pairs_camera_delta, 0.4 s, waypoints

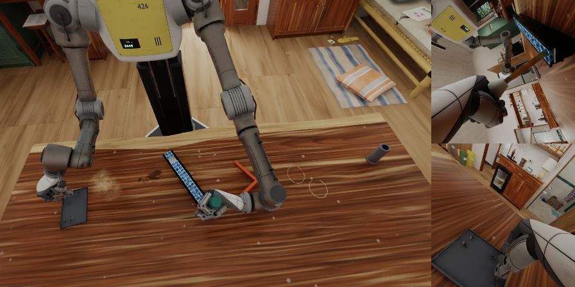R -597 214 879, 12 60 79, -93 34 -12, 0, tips 18 39 122, 19 62 124, 7 47 80, -11 44 71. L -58 236 698, -74 60 -30, 66 74 -14, 0, tips 22 -64 116, 22 -40 73, 6 -39 73, -10 -37 66. Base. Camera 869, -2 -56 -83

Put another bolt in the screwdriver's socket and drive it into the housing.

R: position x=+0 y=+0 z=+0 thumb thumb_x=+0 thumb_y=+0 thumb_z=+0 index index_x=+0 index_y=+0 index_z=+0 middle middle_x=+0 middle_y=+0 middle_z=+0 ring ring_x=+0 ring_y=+0 ring_z=+0 | L: position x=+0 y=+0 z=+0 rotation rx=+0.2 ry=-0.1 rz=-0.1 thumb thumb_x=+1 thumb_y=-8 thumb_z=-5 index index_x=+0 index_y=-7 index_z=-12 middle middle_x=+0 middle_y=-10 middle_z=-8 ring ring_x=-1 ring_y=-8 ring_z=-8 | base forward=+0 left=+0 turn_left=+0.0
